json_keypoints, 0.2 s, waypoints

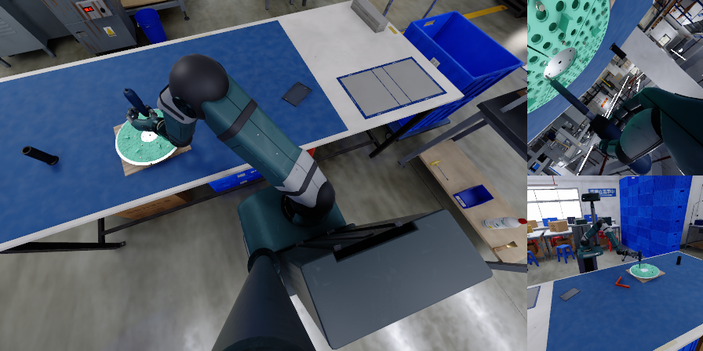R 606 442 178, 99 8 -6, -8 100 0, 24, tips 16 29 123, 21 68 125, 4 68 124. Base. Camera -7 155 721, 34 -12 -93, -33 -95 0
{"arm": {"points": [487.0, 432.3, 185.9, 608.2, 420.2, 178.5, 604.6, 464.0, 178.5], "thumb": [16.3, 28.7, 123.4], "index": [20.5, 67.5, 125.3], "middle": [4.2, 67.6, 124.4]}, "base": [0.0, 0.0, 0.000]}

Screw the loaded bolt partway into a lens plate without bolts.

{"arm": {"points": [486.8, 432.1, 186.5, 607.4, 427.5, 179.2, 605.0, 456.4, 179.1], "thumb": [17.5, 53.6, 114.8], "index": [20.0, 49.5, 119.8], "middle": [4.5, 59.2, 121.0]}}
